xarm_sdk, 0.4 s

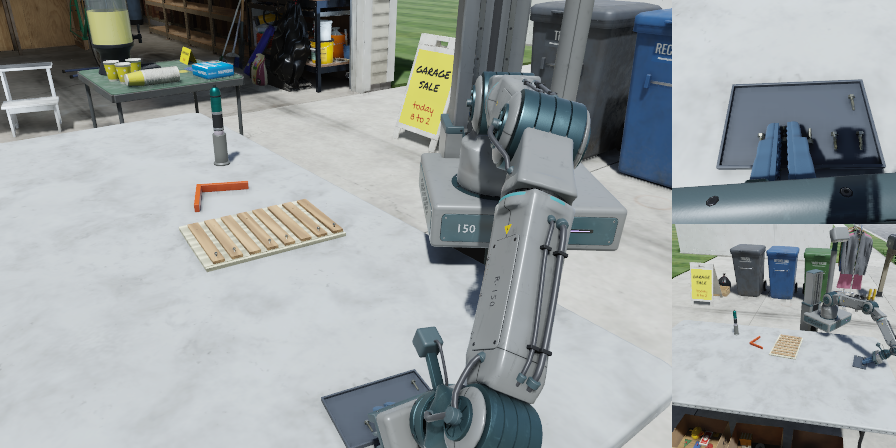R 564 -220 23, -68 -39 -62, -50 87 0, 6. Base. Camera 1093 -254 556, -89 -5 -44, -6 100 0
arm.set_servo_cartesian([564.5, -220.3, 22.5, -179.8, -51.9, -150.5])
arm.set_gripper_position(46)
base.move(0.0, 0.0, 0.0)

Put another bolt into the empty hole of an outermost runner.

arm.set_servo_cartesian([524.8, -256.0, 68.0, -179.6, -44.3, -163.6])
arm.set_gripper_position(3)
